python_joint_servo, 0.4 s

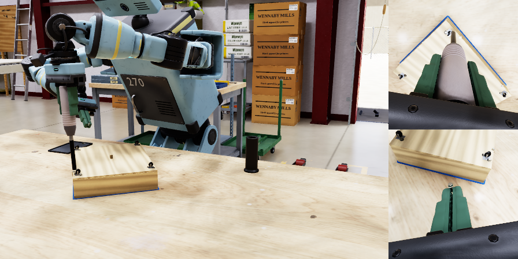R joints 106 47 -104 135 29 -33 -149, 398 -13 874, 32 77 -56, 94 -22 24, 2. L joints 122 26 -78 55 82 -103 27, 661 268 991, 1 5 -100, -1 -100 -5, 33. Torso joints 382. Base. Camera 1254 1145 1168, -77 -60 -22, -61 79 -1
right.servo_j([1.853, 0.816, -1.807, 2.360, 0.503, -0.575, -2.602])
right.gripper.move(0.002)
left.servo_j([2.125, 0.461, -1.359, 0.958, 1.425, -1.806, 0.475])
left.gripper.move(0.033)
torso.move(0.382)
base.move(0.000, 0.000, 0.000)

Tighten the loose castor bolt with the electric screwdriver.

right.servo_j([1.852, 0.816, -1.807, 2.360, 0.502, -0.575, -2.602])
right.gripper.move(0.000)
left.servo_j([2.113, 0.467, -1.358, 0.968, 1.421, -1.798, 0.477])
left.gripper.move(0.001)
